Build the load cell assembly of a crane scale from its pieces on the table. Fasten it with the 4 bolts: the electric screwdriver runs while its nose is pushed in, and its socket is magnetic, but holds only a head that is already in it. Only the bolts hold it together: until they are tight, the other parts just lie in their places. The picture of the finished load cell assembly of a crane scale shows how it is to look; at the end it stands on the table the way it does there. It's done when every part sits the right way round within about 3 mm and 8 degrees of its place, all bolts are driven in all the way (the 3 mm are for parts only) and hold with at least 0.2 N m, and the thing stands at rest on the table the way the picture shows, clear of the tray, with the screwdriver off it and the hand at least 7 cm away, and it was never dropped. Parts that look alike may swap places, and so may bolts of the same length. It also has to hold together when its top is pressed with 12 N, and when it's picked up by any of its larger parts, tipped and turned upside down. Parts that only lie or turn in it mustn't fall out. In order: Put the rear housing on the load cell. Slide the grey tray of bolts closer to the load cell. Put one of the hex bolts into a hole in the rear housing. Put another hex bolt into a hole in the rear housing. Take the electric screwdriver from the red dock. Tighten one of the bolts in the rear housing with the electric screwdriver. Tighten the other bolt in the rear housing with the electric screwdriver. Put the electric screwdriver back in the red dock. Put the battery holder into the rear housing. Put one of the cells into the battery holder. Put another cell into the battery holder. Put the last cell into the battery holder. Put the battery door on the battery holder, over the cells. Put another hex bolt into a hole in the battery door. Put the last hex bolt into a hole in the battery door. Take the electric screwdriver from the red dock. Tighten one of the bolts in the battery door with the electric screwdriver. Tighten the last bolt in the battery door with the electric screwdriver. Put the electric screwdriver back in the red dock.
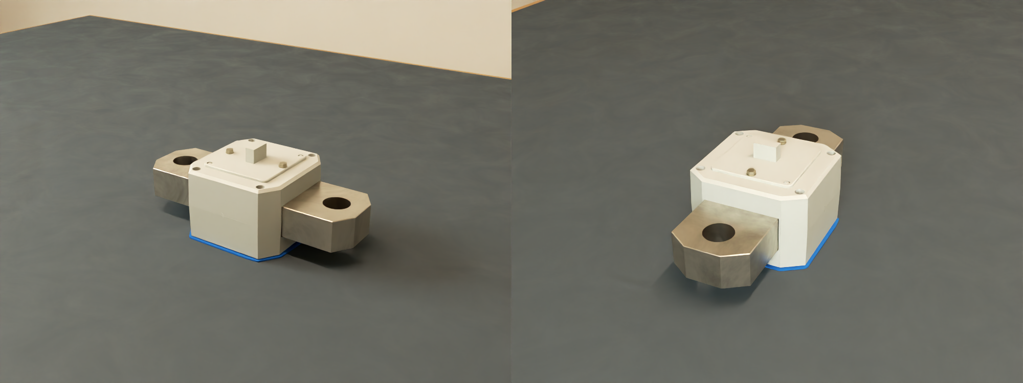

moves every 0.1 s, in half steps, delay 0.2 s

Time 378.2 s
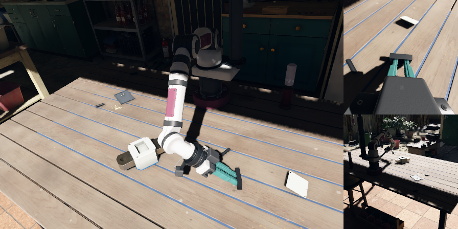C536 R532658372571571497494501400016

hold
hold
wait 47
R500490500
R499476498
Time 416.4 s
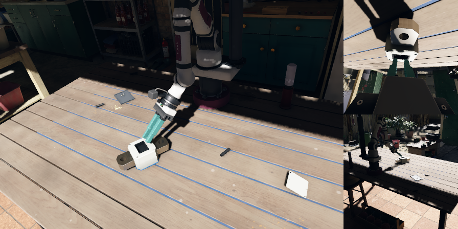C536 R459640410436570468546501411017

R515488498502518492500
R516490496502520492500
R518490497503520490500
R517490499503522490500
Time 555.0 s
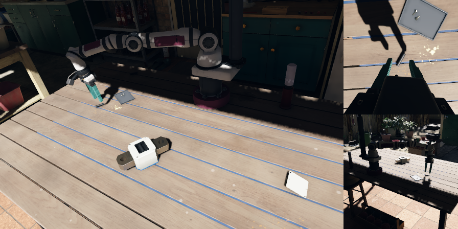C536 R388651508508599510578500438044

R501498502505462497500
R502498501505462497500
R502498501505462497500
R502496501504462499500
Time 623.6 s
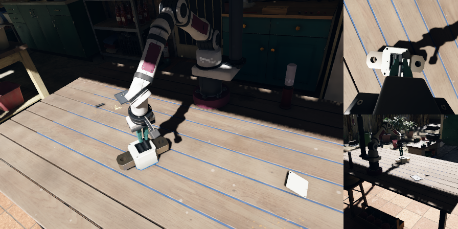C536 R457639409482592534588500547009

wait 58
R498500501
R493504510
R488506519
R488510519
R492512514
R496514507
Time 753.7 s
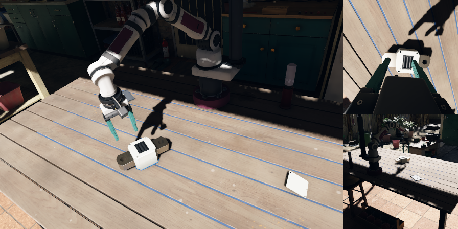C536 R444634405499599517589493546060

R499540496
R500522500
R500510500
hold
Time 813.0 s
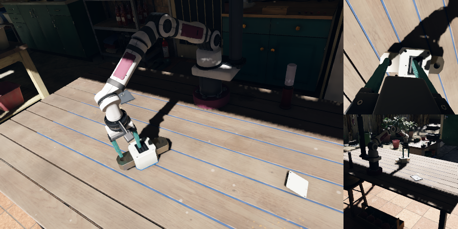C536 R445647404498598519589493546060

R497504497
R497502497
R496502499
hold
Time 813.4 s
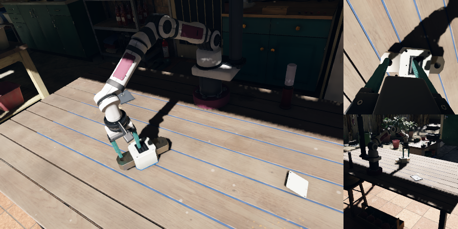C536 R444647403498598519589493546060

R498502499
hold
hold
hold
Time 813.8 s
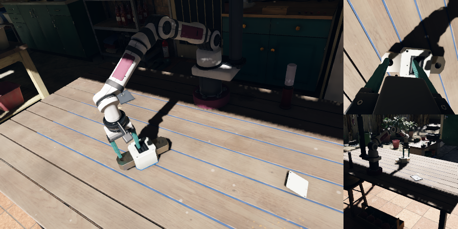C536 R444647403498598519589493546060

hold
hold
hold
hold
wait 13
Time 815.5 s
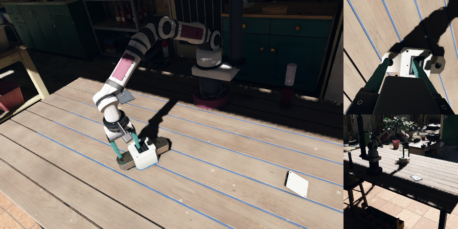C536 R444647403498598519589493546060

hold
hold
hold
hold
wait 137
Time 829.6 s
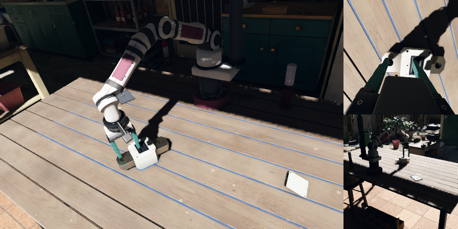C536 R444647403498598519589493546060

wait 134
R498504499
hold
R498504499
hold
hold
hold
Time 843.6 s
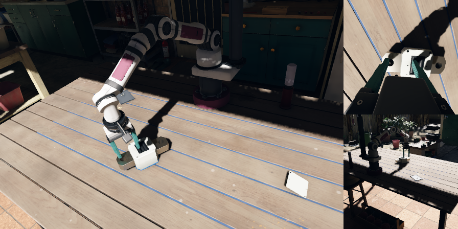C536 R443647403498598519589493546060

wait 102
R500502500
R500500500
R501500502
hold
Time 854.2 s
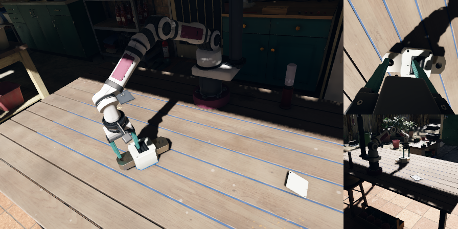C536 R443647403498598519589493546060

R500498500
R498496499
R500494500
R500494500
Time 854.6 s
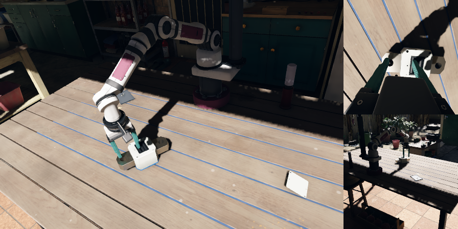C536 R443646403498598519589493546060

hold
hold
hold
hold
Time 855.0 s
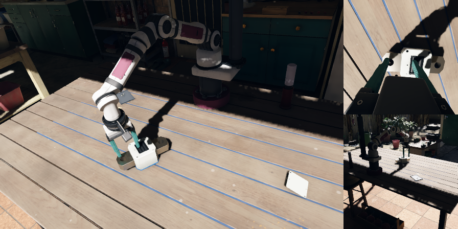C536 R443646403498598519589493546060

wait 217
R504500501
R511500505
R515500507
R512502508
R509502505
hold
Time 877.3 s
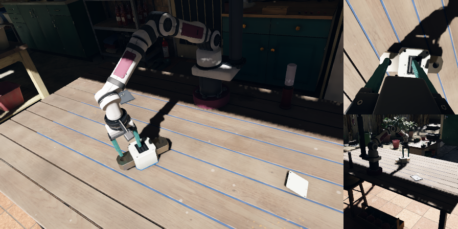C536 R446646404498598518589493546060

R502504501
R502506501
hold
hold
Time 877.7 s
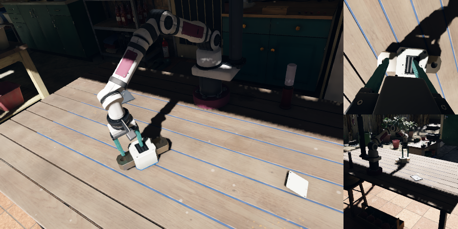C536 R446646405498598519589493546060

hold
hold
hold
hold
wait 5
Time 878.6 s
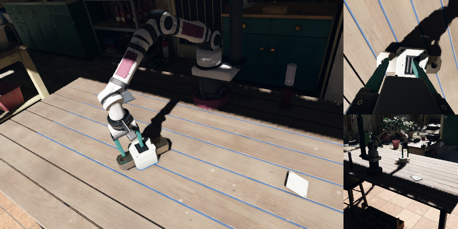C536 R447647405498598519589493546060

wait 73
R500502500
R498502499
hold
R498502499
R496502499
hold
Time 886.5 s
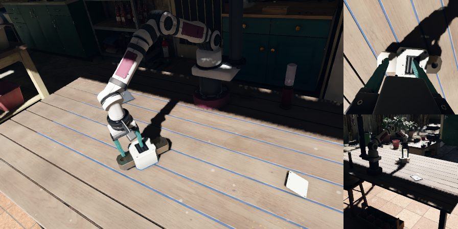C536 R446647405498598519589493546060

hold
R496502499
hold
R496502499
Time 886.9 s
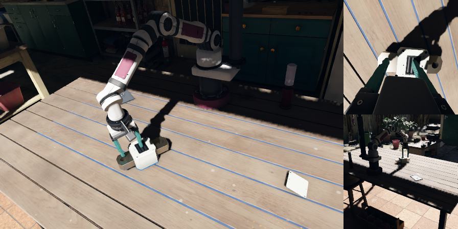C536 R446647405498598519589493546060

hold
hold
hold
hold
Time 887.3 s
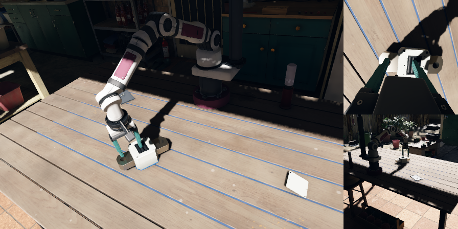C536 R445647404498598519589493545060

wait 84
R498500499
hold
R498498499
hold
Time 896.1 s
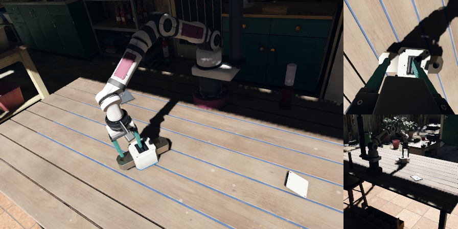C536 R445647404498598519589493546060

R500496500
R500496500
R500496500
hold
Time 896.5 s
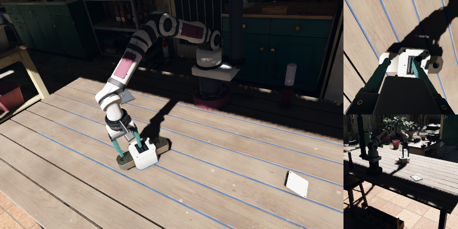C536 R445646404498598519589493546060

R500498500
R501496498
R501494498
hold
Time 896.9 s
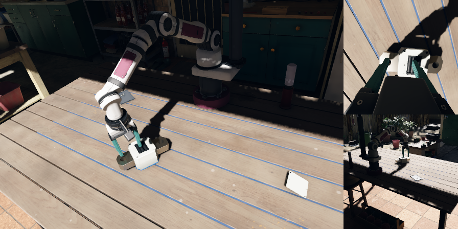C536 R445645404498598519589493546060

hold
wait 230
R502490501500498500500
R503470503500496500500
R510460501500490500500
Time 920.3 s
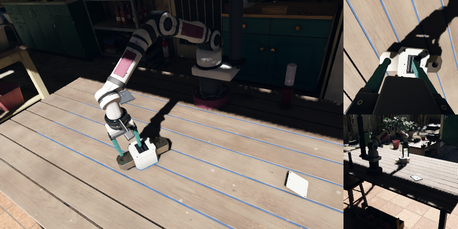C536 R445644404498598519588493546060

R521470494502478501500
R531486488504466501504
R538494486503462503500
R539496487501462502500
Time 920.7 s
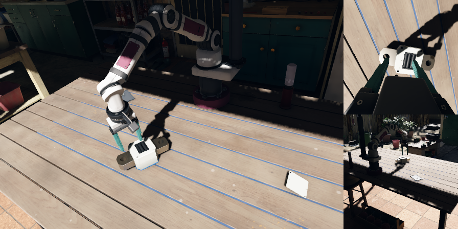C536 R449638403494598519581493559060

R539498487502462501500
R540498485502464501500
R538498484501464502500
R538498486501462502500
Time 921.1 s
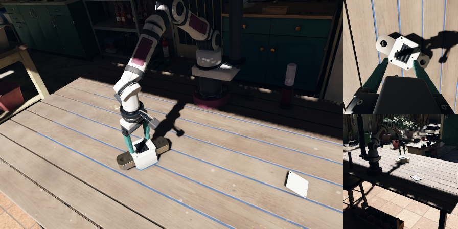C536 R458638400487598517561494579064

R537496488501462502503
R538494486501464502500
R540494485501464502500
R539496487499462502500
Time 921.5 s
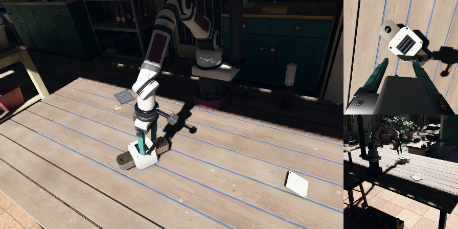C536 R466637397481597514538495592067

R537498488499462502497
R537498488499462502500
R536498486501464502508
R538496484501464502500
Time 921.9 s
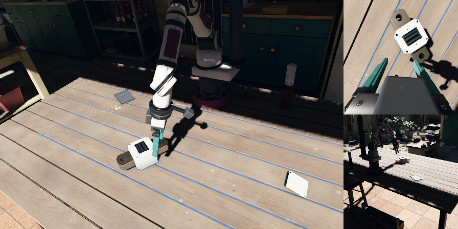C536 R474636394475597507511495599064

R541496483499462502500
R540496485498462501500
R539496487499462502500
R539496487499464502505
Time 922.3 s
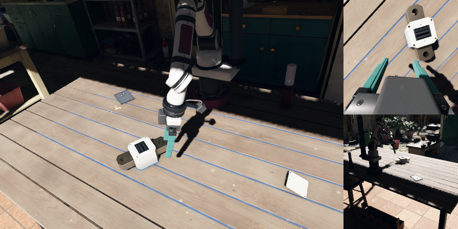C536 R482636391472596500484495599065

R540500485499464502500
R538500484498462501497
R538500484498462501500
R540498485498462501500
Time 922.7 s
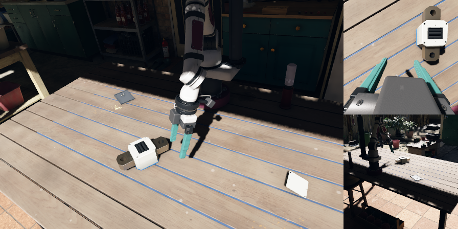C536 R490635388472595491458496591070

R544498484498462501500
R544502486498462501500
R544504486498462499500
R542502485498464499500
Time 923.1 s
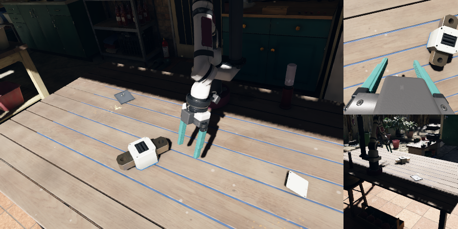C536 R499635385474595482434496575067

R544500484498464501505
R544502484498462501503
R544504484496462499500
R544506486496462499500
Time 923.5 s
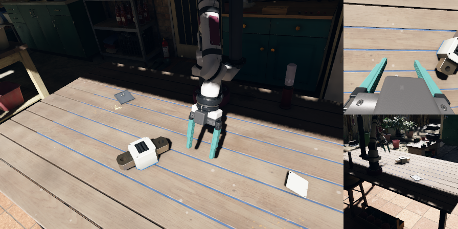C536 R508636382479594474417496555070

R546504487496462501500
R546502487498462499500
R544502486498462499504
R544502486496462499500
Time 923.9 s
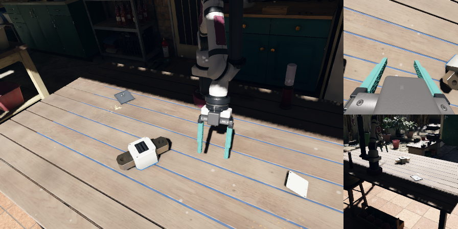C536 R518636379487594467405497530070

R545502488496462499500
R545504488496462499500
R546504487496462499500
R548504485497462497500
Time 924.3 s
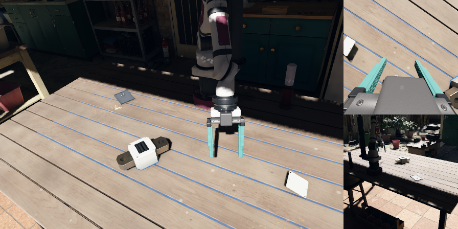C536 R527637377497593463400498503074

R548506485497462497500
R548506485497462497500
R548504487497462497500
R547502489497462497500
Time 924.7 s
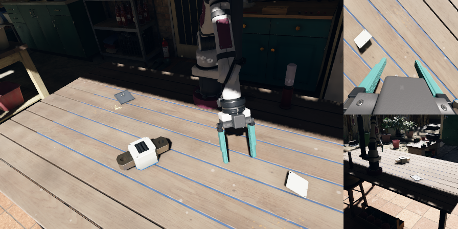C536 R537638374509592462403499476074

R547504489497462497500
R545508488497462497500
R545508488497460497500
R545508488497460497504
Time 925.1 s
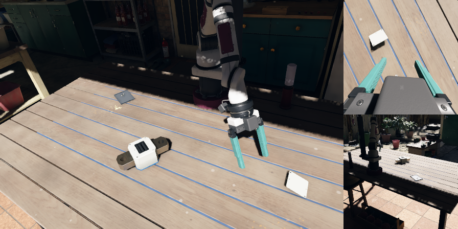C536 R547639371520591464413500451074

R547504489497462497500
R547504491499462498500
R545506490499462498500
R543510490497464495500
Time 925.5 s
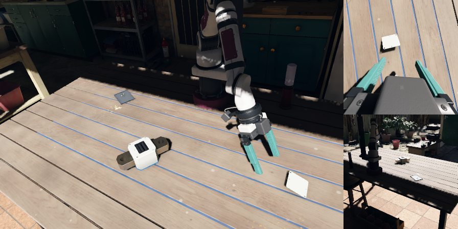C536 R556641369531590470430501428078

R543518490499468496500
R538522491499476498500
R529522492499486498500
R518518495498494499500
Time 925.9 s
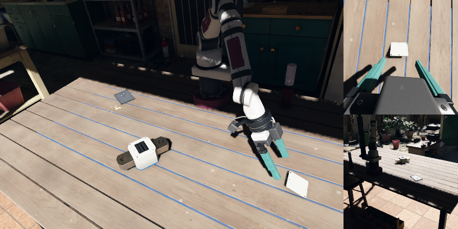C536 R565644367539589478449501414078

hold
hold
hold
hold
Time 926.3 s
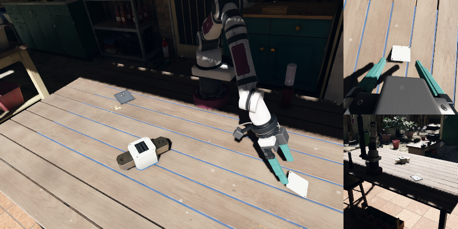C536 R567647367540589478451501413078

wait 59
R502508499
R510520495
R515528492
R517528493
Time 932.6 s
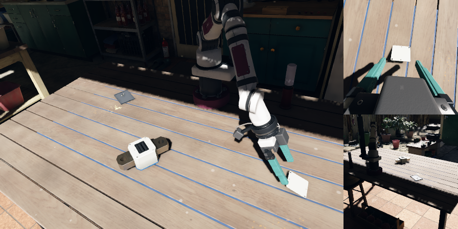C536 R568649366540589478451501413078

R512524493498500499500
R508520494
R506516495
R506514495
